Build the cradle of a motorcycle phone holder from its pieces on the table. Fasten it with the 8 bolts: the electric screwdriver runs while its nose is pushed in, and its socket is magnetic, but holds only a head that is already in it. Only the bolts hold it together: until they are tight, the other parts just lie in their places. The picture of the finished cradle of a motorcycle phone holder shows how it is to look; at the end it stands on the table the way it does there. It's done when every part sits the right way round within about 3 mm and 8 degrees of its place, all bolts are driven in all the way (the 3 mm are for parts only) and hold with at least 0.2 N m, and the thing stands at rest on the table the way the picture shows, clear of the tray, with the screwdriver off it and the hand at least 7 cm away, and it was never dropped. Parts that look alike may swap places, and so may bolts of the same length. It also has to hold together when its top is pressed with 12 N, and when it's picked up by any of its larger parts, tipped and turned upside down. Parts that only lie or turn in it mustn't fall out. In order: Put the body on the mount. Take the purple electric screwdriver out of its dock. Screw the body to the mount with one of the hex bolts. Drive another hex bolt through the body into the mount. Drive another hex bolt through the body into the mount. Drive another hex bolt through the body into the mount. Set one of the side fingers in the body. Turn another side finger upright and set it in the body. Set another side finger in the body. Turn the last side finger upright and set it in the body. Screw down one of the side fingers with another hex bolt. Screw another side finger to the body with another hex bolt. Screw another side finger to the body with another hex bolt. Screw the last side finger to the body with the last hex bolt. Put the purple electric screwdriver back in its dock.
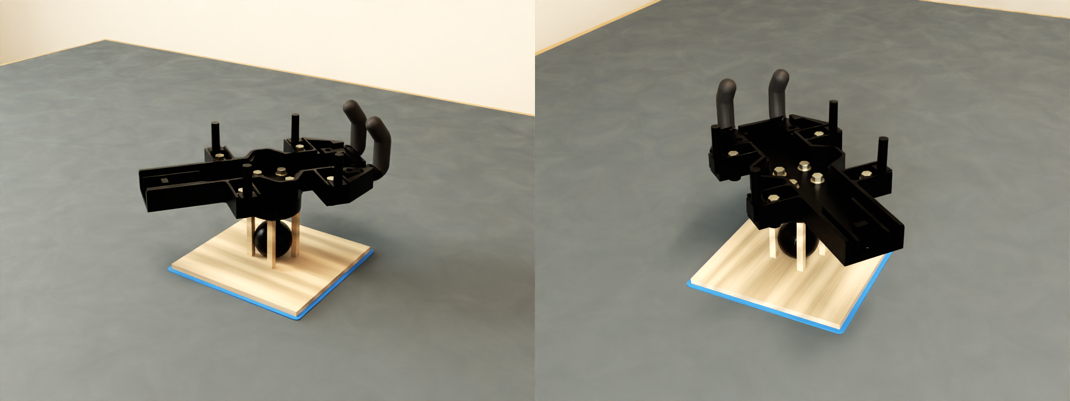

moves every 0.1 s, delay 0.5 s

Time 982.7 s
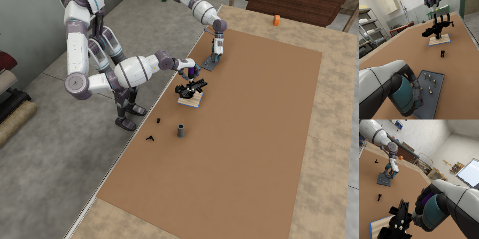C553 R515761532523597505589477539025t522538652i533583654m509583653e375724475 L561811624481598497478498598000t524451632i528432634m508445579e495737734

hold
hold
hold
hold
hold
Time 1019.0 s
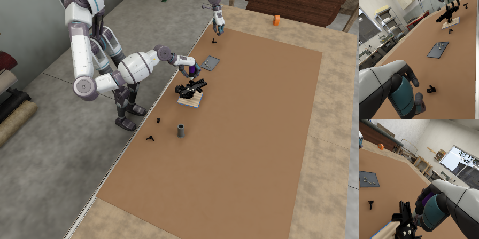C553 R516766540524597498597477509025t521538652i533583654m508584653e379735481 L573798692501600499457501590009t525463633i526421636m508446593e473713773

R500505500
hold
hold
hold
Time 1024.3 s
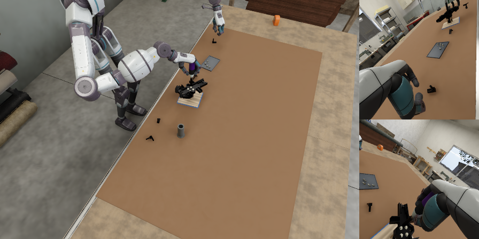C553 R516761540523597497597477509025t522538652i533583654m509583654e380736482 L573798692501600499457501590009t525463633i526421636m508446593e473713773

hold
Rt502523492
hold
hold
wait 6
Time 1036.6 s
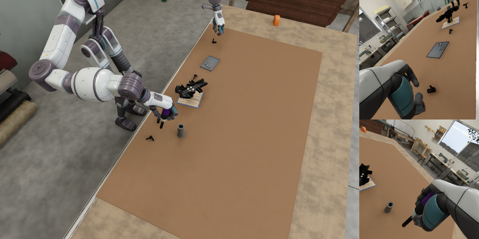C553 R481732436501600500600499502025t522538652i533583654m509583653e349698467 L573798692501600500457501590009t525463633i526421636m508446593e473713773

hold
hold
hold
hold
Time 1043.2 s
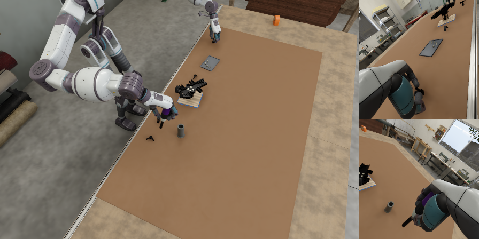C553 R481732436500600500600500502025t522538652i534583654m509583653e350698467 L567810686500600499458500591007t524462633i526422636m508446593e472719771

Lt500495497i501506497m500501496
Lt501496498i501505498
Lt501495499i501504499m500500496
Li500503500m500500496
Lt500496500i500503500m500500496
Lt500496499i501504499m500500496
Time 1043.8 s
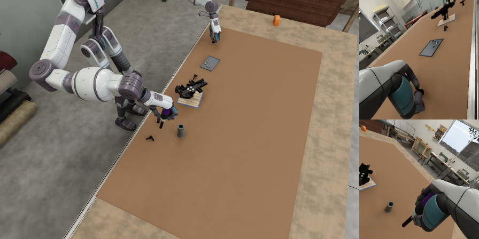C553 R481732436500600500600500502025t522538652i533583654m509583653e349698467 L567810686500600500458500591005t524460633i526425635m508446593e472719771

Lt500495499i501504499m500500496
Li501505499m500500496
Li500505498m500499497
Lt500495499m500499498
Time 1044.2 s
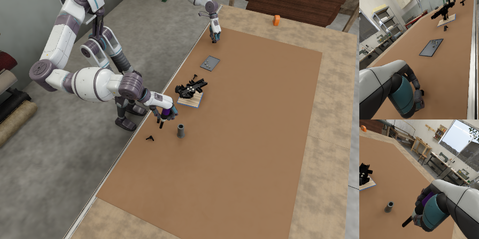C553 R481732436500600500600500502025t522538652i533583654m509583653e349698467 L567810686500600500458500591000t525455631i528430633m509446587e472719771

Lm500498498
L500500500i501505498
L500498500
L500494500t501495498
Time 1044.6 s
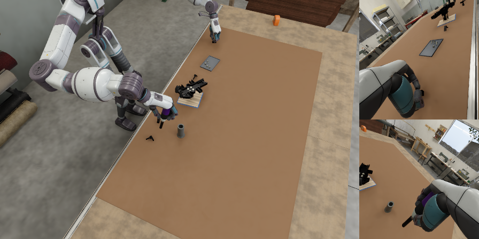C553 R481732436500600500600500502025t522538652i533583654m509583653e349698467 L567810686500600500458500591000t525454632i528431634m509446581e472719771

L499489500t501494498i501506497
L499489500
L499493500
hold
hold
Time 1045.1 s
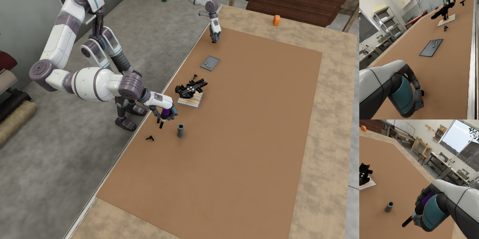C553 R481732436500600500600500502025t522538652i533583654m509583653e349698467 L567809686500600500458500591000t524454632i527431635m509444579e472719771

hold
hold
L500500500
Rm499487495
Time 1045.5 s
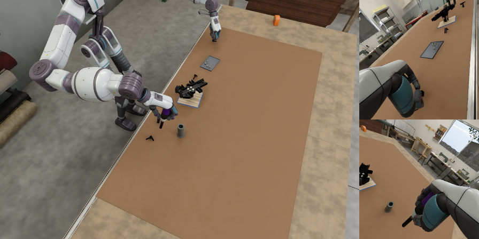C553 R481732436500600500600500502025t522538652i533583654m509583653e350698467 L566806685500600500458500591000t524453632i527431635m509444579e471717772

hold
Rt502522492
Ri499490497
L500498500t501495498
L500494500t501496498i501505498
L498487497500501500500
L496479493500502500500i501504498
L493471487500503500500t501496499
L490465481500504500500t501497499
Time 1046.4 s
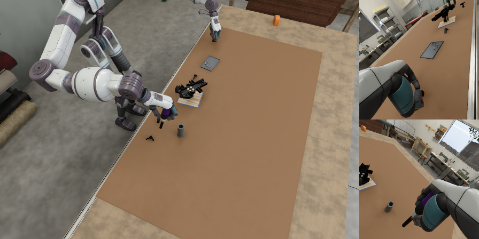C553 R481732436500600500600500502025t522538652i533583654m509583653e349698467 L567806685500600500458500591000t524453632i527431635m509444579e472717772

L487461476500505500500e505486502
Re498496499 L487460473500506500500
L487460472500506501500
L487462472500506501500
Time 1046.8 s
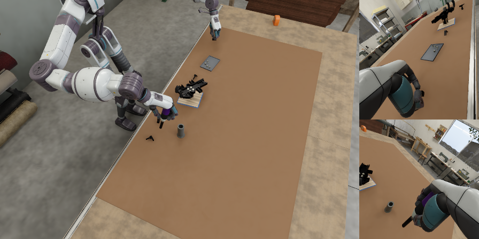C553 R481732436500600500600500502025t522537652i534582654m509583653e350698467 L566801684500600500459500591000t524454632i528431635m509444579e472714773

R500497500500500499500 L487463470500506500500
L485470467500506501500
L483478463499506501500
L482485460499506501500
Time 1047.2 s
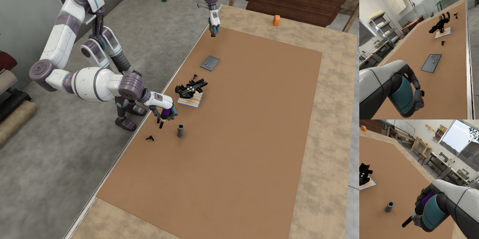C553 R481732436500600500600500502025t522537652i534582654m509583653e349697467 L561786675501600500466500594000t524454633i528431635m509444579e473709774

L482492457500506500500e515515480
L481497454500506500500
L480499453500506500500
L478500453499506501500
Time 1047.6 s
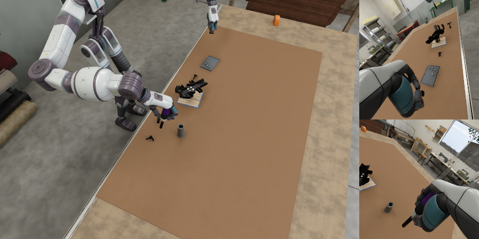C553 R481732436501600500600499502025t522537652i534582654m509583653e349697466 L555771662500600500474500596000t524454633i528431635m509444578e477709772

L479499454499506500500
L479499456500506500500
L478500456500507500500
L479499455499507500500
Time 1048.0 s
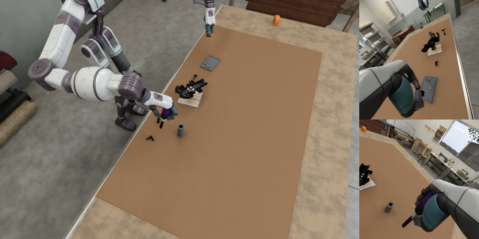C553 R481731436501600500600499502025t522537652i534582654m509583653e349696467 L548767645500600500482500598000t524454633i528431635m509444578e483716763

L479500454499507500500
L478500453500507500500
L478500453500507500500e516513460
L479501453500507500500
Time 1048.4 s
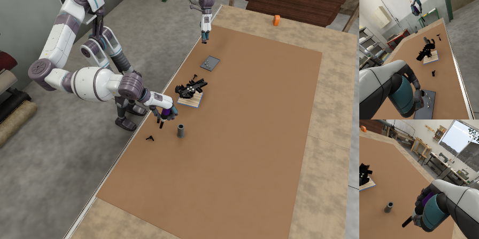C553 R481732436500600500600500502025t522537652i534582654m509583653e349696467 L539767626500600500491500600000t524454633i528431635m509444579e489725751

L480503455499507500500
L478505456499507500500
L478507457499507500500
L479510456500507500500
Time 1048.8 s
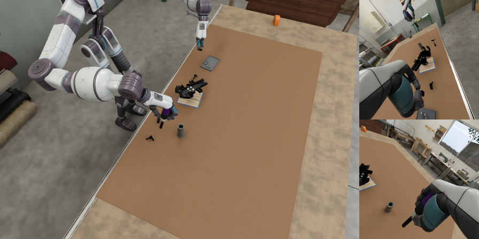C553 R481732436500600500600500502025t522537652i534582654m509583653e349696467 L531767607499600500501500600000t524454633i528431635m509444578e496733736

L480513457500507500500
L480515459499507499500
L483518465499506499500
L488520473499504500500
